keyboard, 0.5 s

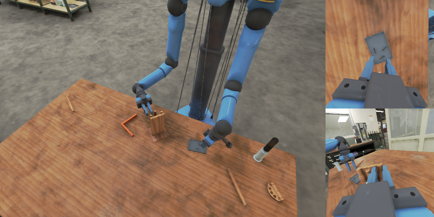R -87 771 631, 39 2 -92, -92 0 -39, 18. L 241 884 488, -19 97 18, 70 1 71, 34. Base. Camera 1724, -1 76 65, 100 1 0

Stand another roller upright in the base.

L> d86 f7 s80 k8 e21 l7
